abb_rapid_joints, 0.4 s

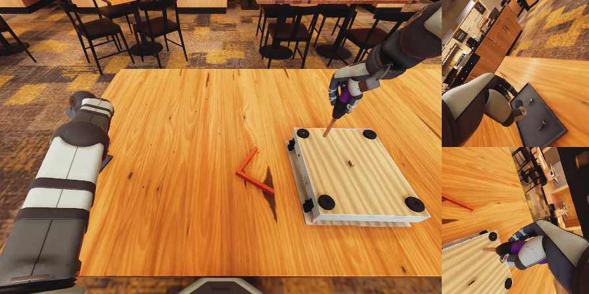R joints 154 44 49 97 67 -22 -64, 508 -284 269, -4 -18 -98, 93 34 -10, 25, tips 13 15 105, 18 52 106, 4 53 106, -10 46 103. L joints 100 6 -30 41 39 -95 102, 498 451 35, -7 5 -100, 95 -31 -8, 4, tips 14 -28 90, 15 -51 92, 5 -36 62, -8 -34 56. Torso joints 588. Base. Head 0 50. Camera 133 0 557, 64 0 -77, 0 -100 0
T_ROB_R: MoveAbsJ [154.3,43.9,49.1,96.6,67.3,-22.5,-63.5], vmax, fine, tool0;
T_ROB_R: g_MoveTo 25.4;
T_ROB_R: Set_thumb [12.7,15.0,104.5];
T_ROB_R: Set_index [17.7,52.5,105.5];
T_ROB_R: Set_middle [3.7,53.4,105.6];
T_ROB_R: Set_ring [-10.4,46.1,102.5];
T_ROB_L: MoveAbsJ [99.7,5.6,-30.1,41.4,39.3,-95.3,102.4], vmax, fine, tool0;
T_ROB_L: g_MoveTo 3.5;
T_ROB_L: Set_thumb [14.3,-27.6,90.2];
T_ROB_L: Set_index [15.1,-51.2,91.7];
T_ROB_L: Set_middle [5.4,-36.2,61.8];
T_ROB_L: Set_ring [-8.1,-34.0,55.6];
Set_torso [588.1];
Set_base [0.0,0.0,0.0];
Set_head [0.0,49.9];

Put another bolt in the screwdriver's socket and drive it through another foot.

T_ROB_R: MoveAbsJ [154.4,43.8,49.1,96.5,67.4,-22.6,-63.5], vmax, fine, tool0;
T_ROB_R: g_MoveTo 10.5;
T_ROB_R: Set_thumb [13.0,36.1,99.5];
T_ROB_R: Set_index [16.8,39.7,101.2];
T_ROB_R: Set_middle [3.5,45.2,102.5];
T_ROB_R: Set_ring [-10.4,46.0,102.5];
T_ROB_L: MoveAbsJ [99.3,5.9,-29.3,41.4,39.6,-94.5,102.5], vmax, fine, tool0;
T_ROB_L: g_MoveTo 3.8;
T_ROB_L: Set_thumb [14.3,-27.4,90.2];
T_ROB_L: Set_index [15.1,-51.8,91.6];
T_ROB_L: Set_middle [5.4,-36.2,61.2];
T_ROB_L: Set_ring [-8.1,-34.0,55.7];
Set_base [-0.1,0.1,0.0];
